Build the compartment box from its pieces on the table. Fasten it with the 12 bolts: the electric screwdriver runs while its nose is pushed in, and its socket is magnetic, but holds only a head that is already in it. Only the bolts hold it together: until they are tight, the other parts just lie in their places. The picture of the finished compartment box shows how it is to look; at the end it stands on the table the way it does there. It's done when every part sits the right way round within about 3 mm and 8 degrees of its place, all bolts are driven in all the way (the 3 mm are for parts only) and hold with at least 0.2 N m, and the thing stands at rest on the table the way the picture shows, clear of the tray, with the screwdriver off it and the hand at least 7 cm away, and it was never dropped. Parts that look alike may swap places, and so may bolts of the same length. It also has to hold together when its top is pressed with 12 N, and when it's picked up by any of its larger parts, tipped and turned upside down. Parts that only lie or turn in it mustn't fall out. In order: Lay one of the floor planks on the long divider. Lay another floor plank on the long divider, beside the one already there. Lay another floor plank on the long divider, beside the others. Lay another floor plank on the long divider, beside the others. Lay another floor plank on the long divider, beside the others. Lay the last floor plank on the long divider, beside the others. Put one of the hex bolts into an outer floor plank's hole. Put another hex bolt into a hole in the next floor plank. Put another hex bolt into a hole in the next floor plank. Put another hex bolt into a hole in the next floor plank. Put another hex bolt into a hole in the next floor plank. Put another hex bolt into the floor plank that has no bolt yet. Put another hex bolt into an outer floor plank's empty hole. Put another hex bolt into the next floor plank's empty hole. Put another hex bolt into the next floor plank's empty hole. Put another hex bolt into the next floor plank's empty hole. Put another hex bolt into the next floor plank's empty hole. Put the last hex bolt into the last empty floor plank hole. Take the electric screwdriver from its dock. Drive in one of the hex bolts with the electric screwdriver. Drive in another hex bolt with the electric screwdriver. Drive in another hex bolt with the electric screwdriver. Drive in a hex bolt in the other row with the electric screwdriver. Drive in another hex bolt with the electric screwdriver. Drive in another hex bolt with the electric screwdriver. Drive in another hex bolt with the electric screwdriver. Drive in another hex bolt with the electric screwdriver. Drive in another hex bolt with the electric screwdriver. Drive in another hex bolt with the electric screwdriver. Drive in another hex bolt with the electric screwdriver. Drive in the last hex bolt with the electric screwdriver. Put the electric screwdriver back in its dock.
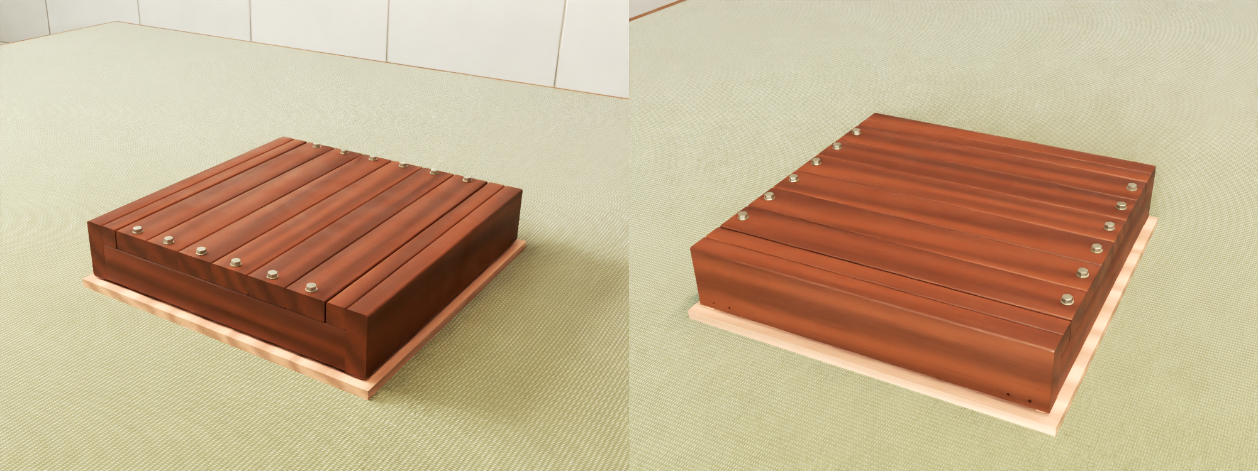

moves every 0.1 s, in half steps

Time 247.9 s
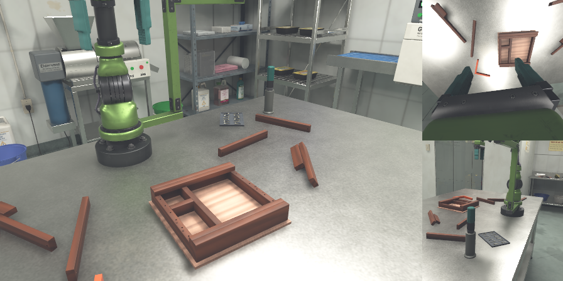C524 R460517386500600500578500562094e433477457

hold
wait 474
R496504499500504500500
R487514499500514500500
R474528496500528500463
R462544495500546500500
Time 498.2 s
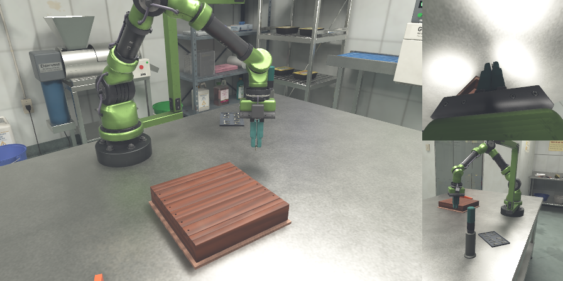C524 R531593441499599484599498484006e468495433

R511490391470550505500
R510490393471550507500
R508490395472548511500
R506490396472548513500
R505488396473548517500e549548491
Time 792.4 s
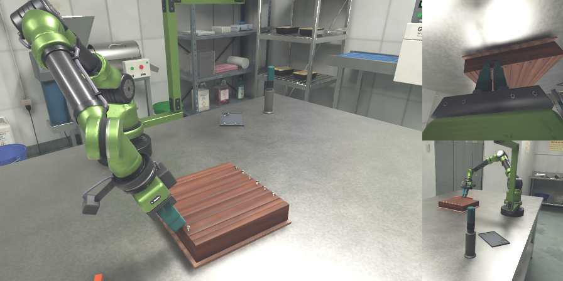C524 R483596365537589526448497586011e419507404

hold
hold
hold
hold
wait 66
R500496502
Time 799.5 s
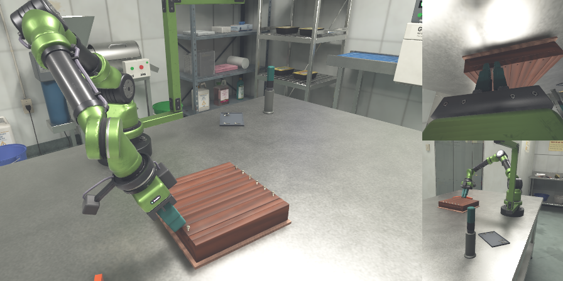C524 R483596365537589526448497586011e419507404

R503488503
R509478510500496500500
R521468520498488500500
R537462535497480503500
R551460552497472505500
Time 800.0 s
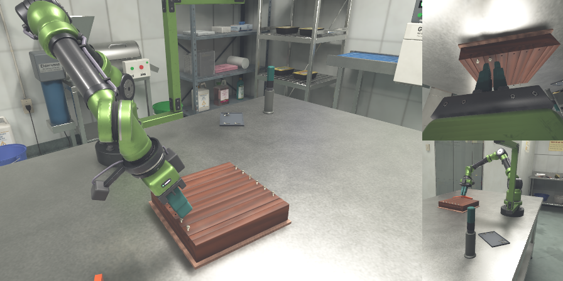C524 R487589370535590527442498581011e422503407

R563462566497466505500
R566464573495462503500
R565468575495460503500
R563472578495460503500
R560478581495460503500
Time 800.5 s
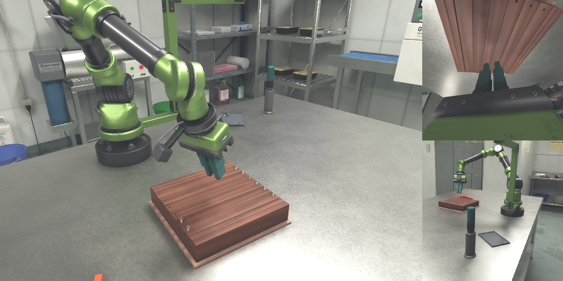C524 R504580389521592532418498557011e433498412

R557482585495460503500
R553486588495462503500
R552490591495462503500
R548492591492460502500
R545494596492460500500
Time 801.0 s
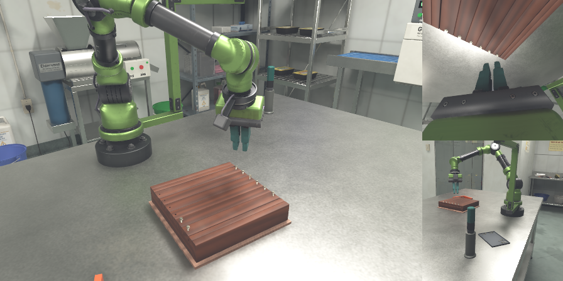C524 R518577412506595532403498524011e445496416

R539496598494462499500
R535498599494462499500
R531498599494462499500
R529500600494460499500
R526502601494460499500
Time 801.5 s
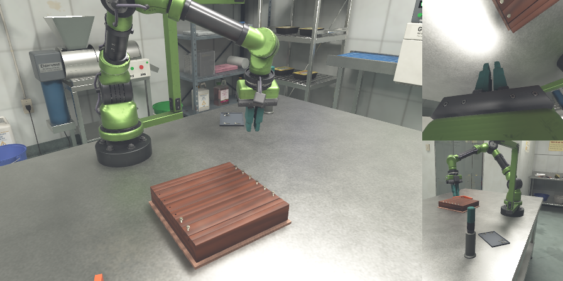C524 R527576439495597526401498488011e456495423

R519504600493462497500
R514506604495462497500
R512506604495462497500
R510508603495462497500
R503510602495462495500
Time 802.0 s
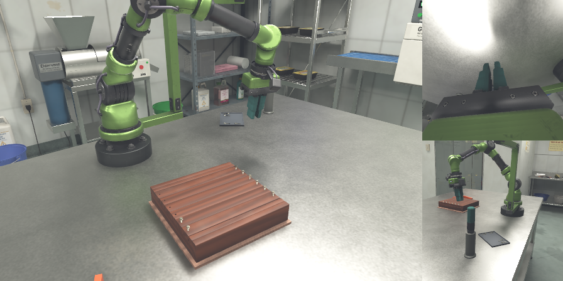C524 R531578466490598517411499454011e468496431

R499512603495462495500e541510534
R496512606495462495500
R494512606495462495500
R489514603497462495500
R484518600497462495500
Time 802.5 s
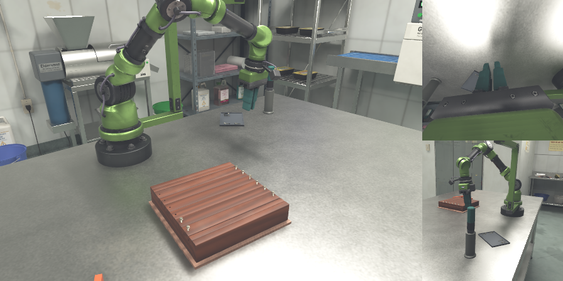C524 R530581494489599508433499426011e479498443

R480520599497462495500
R476520600499462494500
R472522601499462494500
R472526599498462492500
R468532594498462492500e528524557
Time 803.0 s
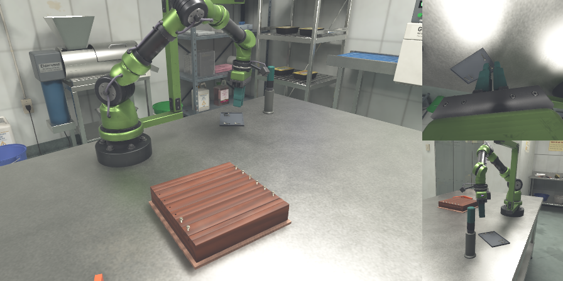C524 R523587521493600502463499407011e487502458

R463538589499462494500
R459542588501464494500
R460544583501466494500
R462540575501468494500
R467532561501474494500e518534541
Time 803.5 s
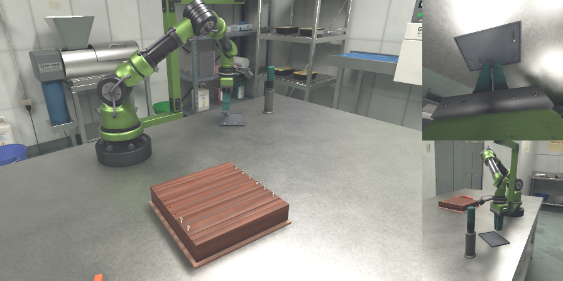C524 R513598543498600500495500400011e493510475

R477524542501482496500e520536522
R486514526501488498500e515528511
R494506512
R499500504
hold
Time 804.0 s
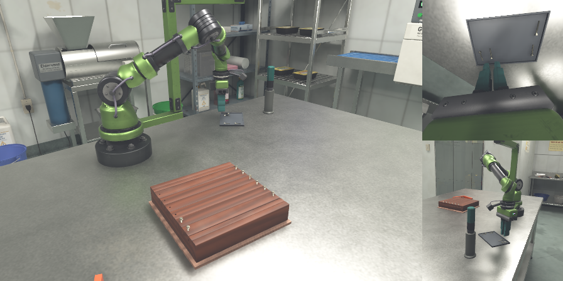C524 R509602550500600500505500400011e496515478

hold
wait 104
R502502500
R506504499
R512508499500502500500
R519512502
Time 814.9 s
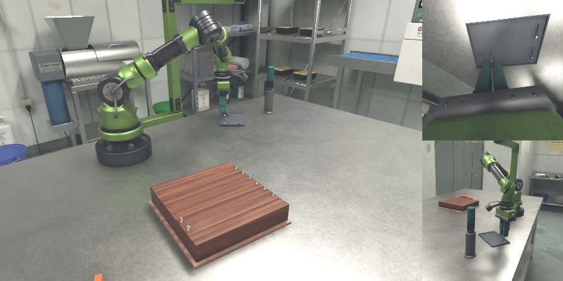C524 R511603549500600500504500400011e496516478

R523516503500502500500e515526503
R523518501500502500500
R518518500500502500500e514526499
R511516502500502500500
R504512501
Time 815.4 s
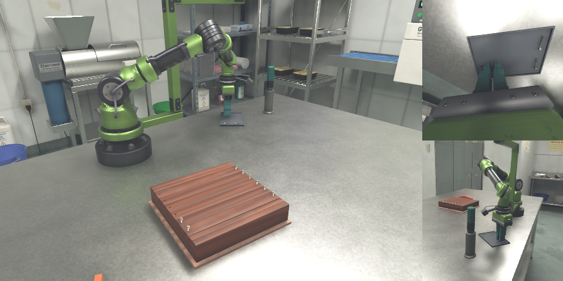C524 R516607550500600500502500400011e499522479

R502510500
R500506500
hold
hold
R500500500500500500489
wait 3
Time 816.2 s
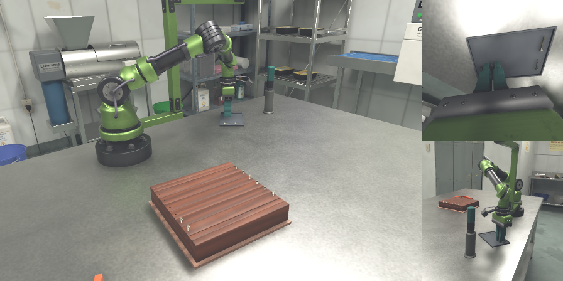C524 R516608550500600500502500400007e499523479

hold
hold
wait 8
R500494500
R501484496
R505476485500506500500
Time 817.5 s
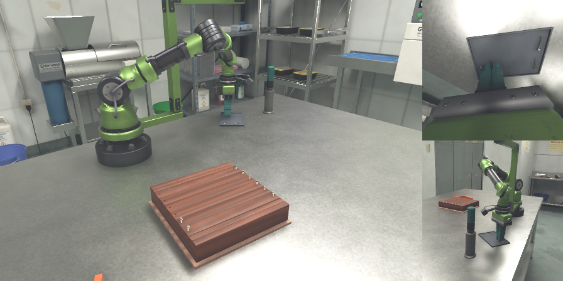C524 R516606549500600500502500400006e499522479

R509472467500512500500
R516470445500518500500
R522470425500526500500
R525474412500532502500e489474427
R527478403498534500500
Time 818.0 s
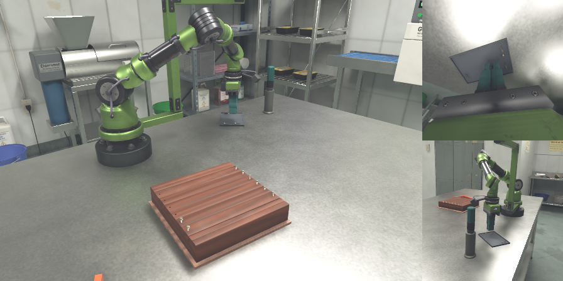C524 R521599531500600501480501402006e496514465

R524482400498534500500
R522482398498534500500
R519484395500534500500e468478425
R515486396500534500500
R512488394500534500500
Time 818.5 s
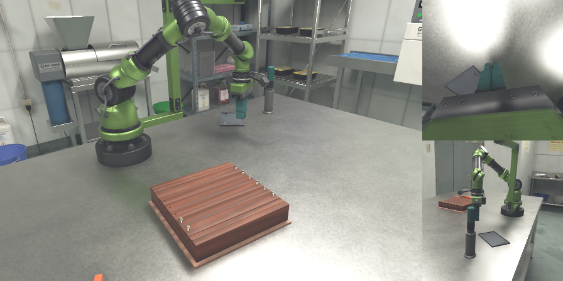C524 R526594504501600500450501413006e488507445

R508488395499534502500
R506490396499534502500
R502490395498534500500e452486445
R500492393500534500500
R496492394500534500500
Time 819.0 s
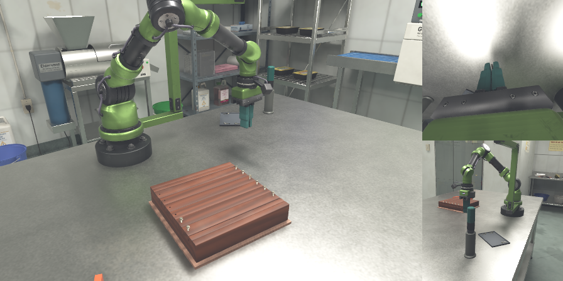C524 R527592475500600501425500433006e475502429

R492492395498534500500
R492492395498534500500
R490494396500534500500
R488494394500534500500
R484494395498534500500e450496471
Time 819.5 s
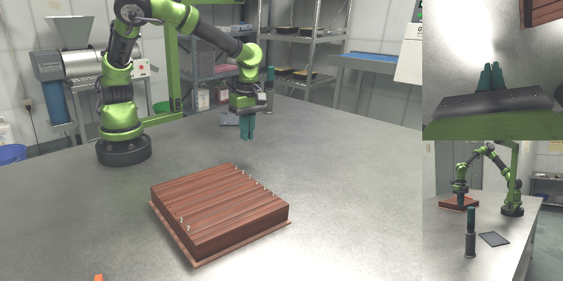C524 R524590447500600500408500460006e461499420

R480496396498534500500
R478498396500534500500
R476498397500534500500
R472498398500536502500
R468500399499536502500
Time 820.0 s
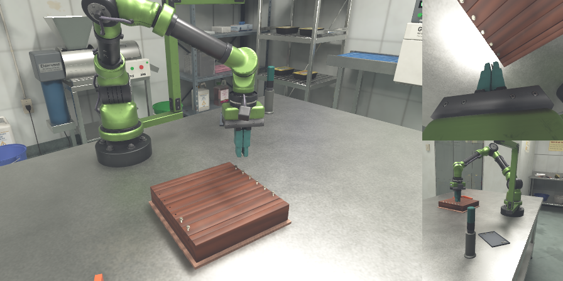C524 R518589420500600501400500491006e448498414

R464502399498536500500
R463502402500536500500
R461506402500536500500e465510481
R459508405498536500500
R461506413498534500500
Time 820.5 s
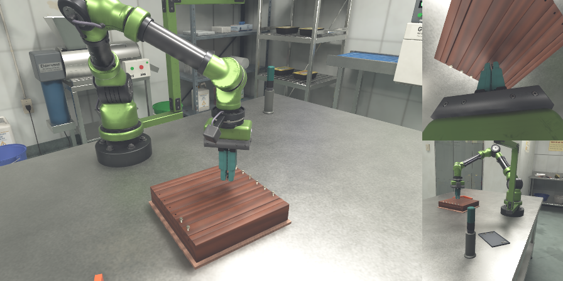C524 R507590394500600500403500524006e439500410

R466506426500528500500
R475504446500520500500
R484502465500514500500
R492502483
R497502495
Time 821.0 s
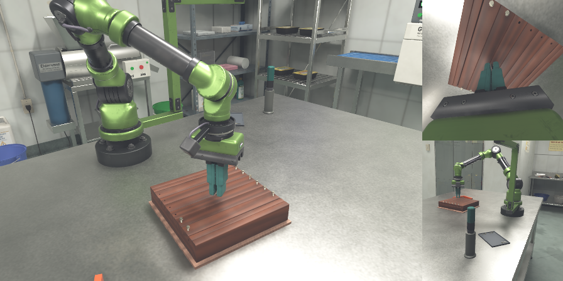C524 R502591383500600500407500538006e436501408

hold
hold
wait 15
R500502500
R500506500
R500512500
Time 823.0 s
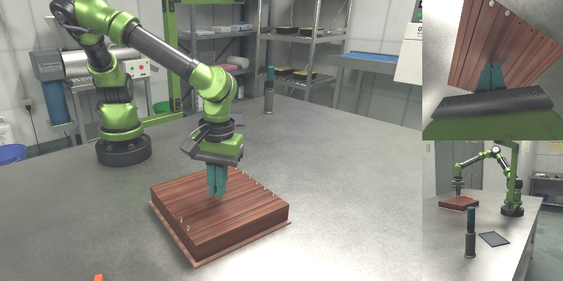C524 R502592383500600500407500538006e436502408

R500516502
R499518502
R498518500
R500514500
R500508500
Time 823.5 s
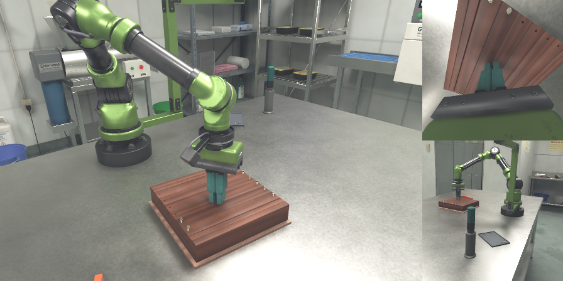C524 R502596384500600500407500537006e437503407

R500504500500500500515
R500502500500500500505
R500500500
hold
hold
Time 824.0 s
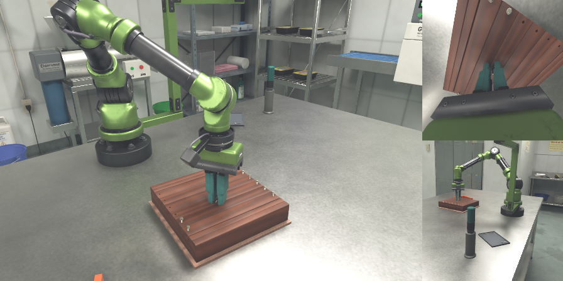C524 R502596384500600500407500537011e437503407

hold
hold
hold
hold
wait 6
R500498500492500502500e503496503
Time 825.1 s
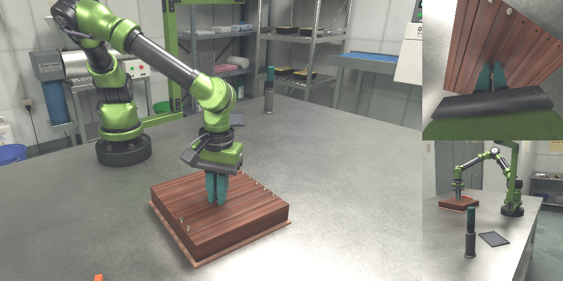C524 R502596384500600500407500537011e437503407

R500496500483500506500
R500494500468502514500
R500494500456502521500
R500492502444502525500
R499492502437502527500e584484552
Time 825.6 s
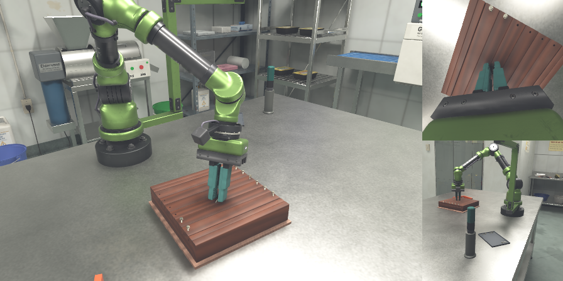C524 R502595384486594469408499539011e448497416

R500492502433502528500
R502494501435502528500
R503494503444502523500
R501496504455502519500
R501500504472500511500
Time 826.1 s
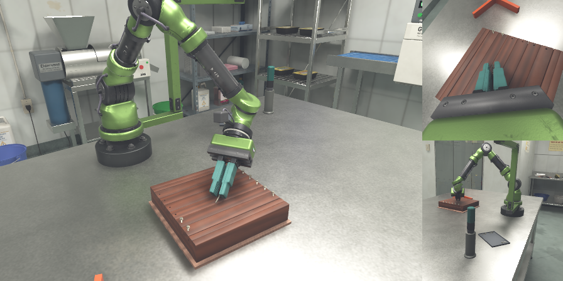C524 R502594384467560427409500541011e470500426

R500502502487500505489
R500502500
hold
hold
hold
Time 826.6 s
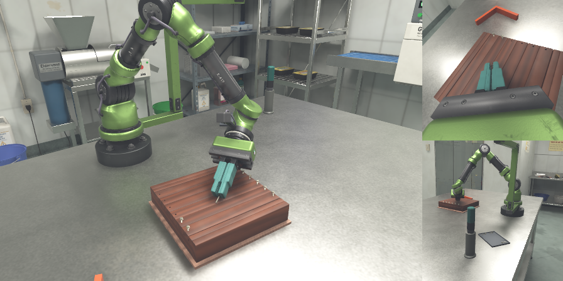C524 R502594385466554423409500541006e473502427

hold
hold
hold
hold
hold
hold
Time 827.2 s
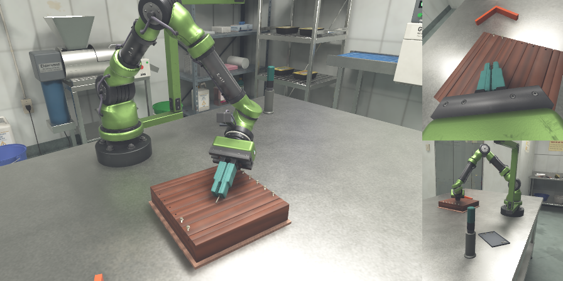C524 R502594385466554423409500541006e473502427

hold
R500496500
R500490500
R493480497507504496500
R486476495517508492500e457474490
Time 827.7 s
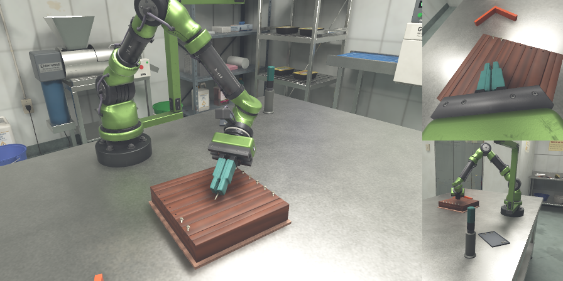C524 R501591384466558426409500542006e471500428

R477476489531514484500
R468478485542522478500
R461484480552526469500
R456490479557530462500
R458494479560530457500
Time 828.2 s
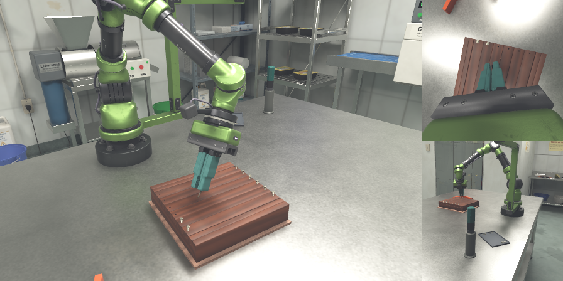C524 R492586380473590466421500561006e449492423

R461496480559530455500e399504464
R462498480557530452500
R462498480552532449500
R466500479548530450500
R470502478544528451500e421534471
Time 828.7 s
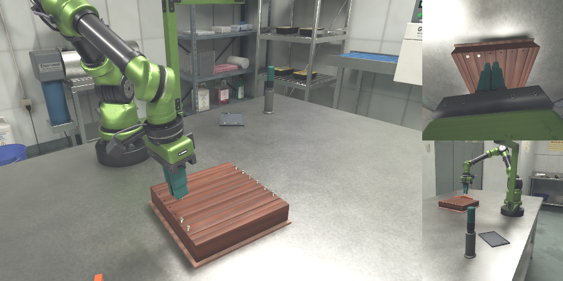C524 R483586375515598515440497580006e423497414

R475508481534524459500e446528480
R480512486524518470500e464524486
R490512492514510482500e483516490
R495512497506504492500
R498508499501502498500
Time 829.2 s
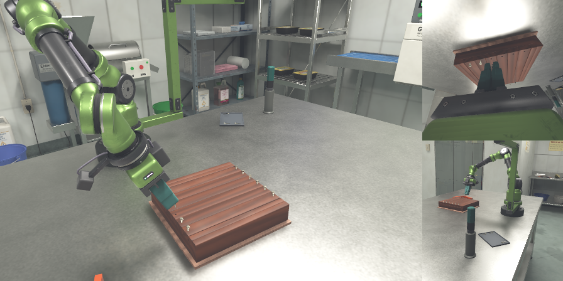C524 R479589372536589527448495586006e414502410

hold
hold
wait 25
R500502500e510496500
R500508500
R500512500e514500497
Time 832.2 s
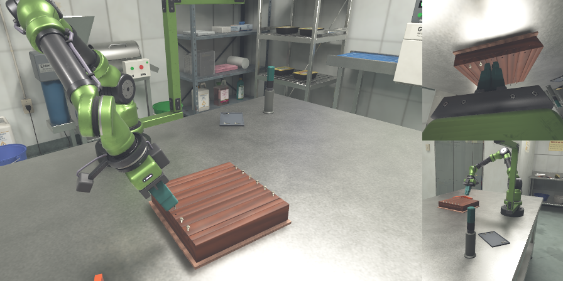C524 R479589372537589527449495586006e415502410

R500516500502500501500
R500514498e513502495
R500510500
R500506500e513496501
R500506500
